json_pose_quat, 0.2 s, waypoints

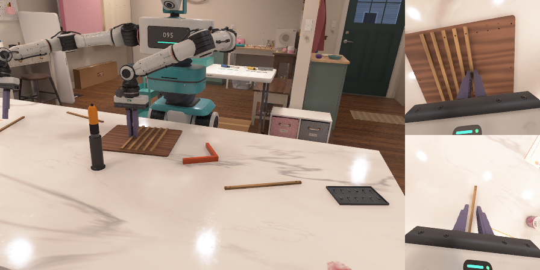R 521 -616 61, 33 11 -94, 31 -95 0, 24. L 406 -47 23, -1 1 -100, 15 -99 -1, 9. Base. Camera 1454 561 495, -89 -26 -37, -30 95 4
{"right": {"position": [0.521, -0.616, 0.061], "rotation": [0.027, -0.973, -0.153, -0.172], "gripper": 0.024}, "left": {"position": [0.406, -0.047, 0.023], "rotation": [0.003, -0.997, -0.075, 0.003], "gripper": 0.009}, "base": [0.000, 0.000, 0.000]}

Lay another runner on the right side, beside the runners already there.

{"left": {"position": [0.406, -0.047, 0.025], "rotation": [0.004, -0.997, -0.075, 0.002], "gripper": 0.000}}
